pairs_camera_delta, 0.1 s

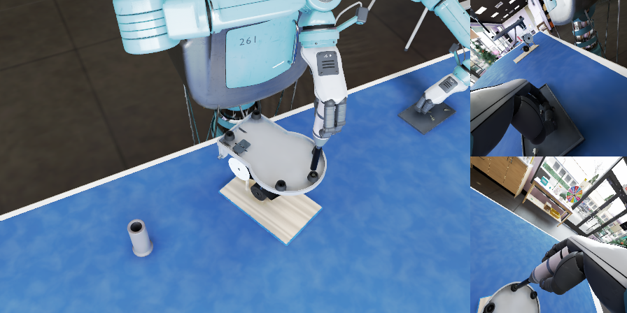R 164 -66 840, 2 64 77, 10 76 -64, 27, tips 8 28 124, 25 69 125, 6 71 126. L 558 -138 1374, -10 51 86, 82 -44 36, 0, tips 18 -40 104, 20 -54 106, 6 -45 63. Base. Camera 980, 0 -63 -78

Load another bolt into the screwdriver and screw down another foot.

R: position x=+0 y=-1 z=-1 grip=-15 thumb thumb_x=+3 thumb_y=+17 thumb_z=-5 index index_x=-1 index_y=-7 index_z=-2 middle middle_x=+1 middle_y=-9 middle_z=-3 | L: position x=+0 y=+0 z=+2 rotation rx=+0.1 ry=+0.0 rz=+0.0 thumb thumb_x=+0 thumb_y=-4 thumb_z=-1 index index_x=+0 index_y=+3 index_z=-1 middle middle_x=+0 middle_y=+0 middle_z=+0 | base forward=+0 left=+0 turn_left=+0.0
